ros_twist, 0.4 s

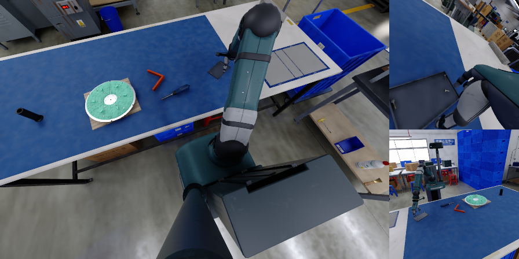R 620 -286 44, 1 8 -100, 82 -57 -4, 51, tips 15 1 124, 15 91 124, 6 43 74. Base. Camera -7 155 721, 34 -12 -93, -33 -95 0

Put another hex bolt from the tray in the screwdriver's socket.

twist: {linear: {x: 0.037, y: -0.043, z: -0.027}, angular: {x: -0.04, y: -0.27, z: -0.17}}
gripper: {position: 0.024}
thumb: {thumb_x: 0.002, thumb_y: 0.037, thumb_z: -0.037}
index: {index_x: 0.004, index_y: -0.038, index_z: -0.023}
middle: {middle_x: 0.000, middle_y: 0.000, middle_z: 0.000}
cmd_vel: {linear: {x: 0.000, y: 0.000}, angular: {z: 0.000}}
